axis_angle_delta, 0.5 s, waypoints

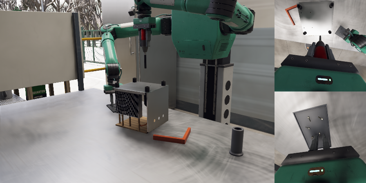R 516 -283 19, 0 0 -100, 93 -36 0, 16. L 515 -12 378, 0 0 -100, 0 -100 0, 34. Camera 1343 864 438, -64 -73 -24, -75 67 -3

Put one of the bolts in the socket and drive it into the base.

right position: 0.0 0.0 -0.5; rotation: 0.58 0.79 0.17 0.1
left position: 0.0 0.0 0.1; gripper: 2.4
